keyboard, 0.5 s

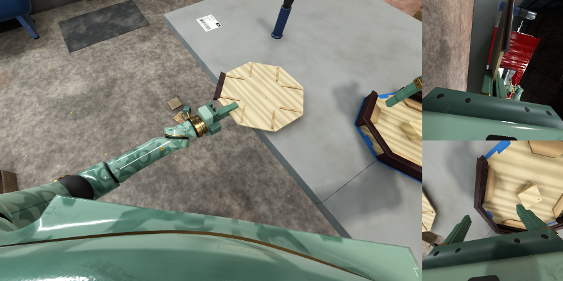R 529 378 281, -8 100 2, 98 9 -18, 100. L 74 476 348, 85 0 53, 0 -100 0, 4. Base. Camera 491, 0 90 43, 100 0 0

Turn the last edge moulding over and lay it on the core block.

L> r34 x4
